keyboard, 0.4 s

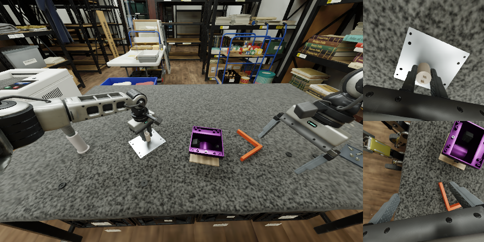R 282 290 220, -31 95 -1, -41 -13 90, 110. L -166 434 412, 0 100 5, -62 4 -79, 27. Base. Camera 464, 0 64 77, 100 0 0

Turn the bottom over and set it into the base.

R> a12 f6 w17 k4 e9 l3 L> x10
